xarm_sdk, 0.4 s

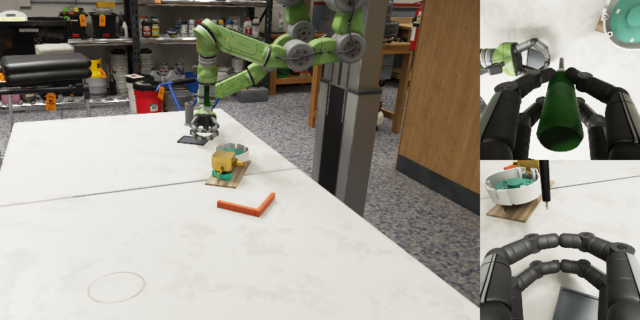R 478 -71 810, 31 86 -40, 94 -33 4, 0, tips 18 -7 130, 18 6 129, -18 6 130, -18 -7 130. L 490 13 974, -9 -31 -95, 32 89 -32, 10, tips 20 13 144, 18 -13 146, -18 -4 144, -18 7 146. Base. Camera 950 1489 1355, -35 -86 -37, -93 36 3
right.set_servo_cartesian([477.7, -71.4, 810.3, 174.8, -66.2, 75.6])
right.set_gripper_position(0)
right.move_thumb(18.5, -6.7, 129.7)
right.move_index(18.4, 5.9, 129.2)
right.move_middle(-18.4, 6.5, 130.4)
right.move_ring(-18.4, -7.1, 129.8)
left.set_servo_cartesian([490.2, 12.5, 974.2, -161.1, 1.1, 160.5])
left.set_gripper_position(66)
left.move_thumb(20.3, 13.2, 144.2)
left.move_index(18.4, -12.5, 145.7)
left.move_middle(-18.4, -3.7, 143.9)
left.move_ring(-18.4, 6.6, 145.9)
base.move(0.0, 0.0, 0.0)

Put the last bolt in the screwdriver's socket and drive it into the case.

right.set_servo_cartesian([483.6, -130.7, 837.4, 151.8, -46.2, 110.1])
right.set_gripper_position(83)
right.move_thumb(18.4, -13.9, 130.8)
right.move_index(18.4, 14.3, 130.5)
right.move_middle(-18.4, 13.9, 130.8)
right.move_ring(-18.4, -13.9, 130.7)
left.set_servo_cartesian([450.5, 92.2, 989.2, -169.2, 1.0, 160.5])
left.set_gripper_position(0)
left.move_thumb(18.7, -2.4, 136.5)
left.move_index(18.4, 14.5, 131.7)
left.move_middle(-17.4, 16.2, 132.0)
left.move_ring(-17.4, -19.4, 129.9)
base.move(0.0, 0.1, 0.0)
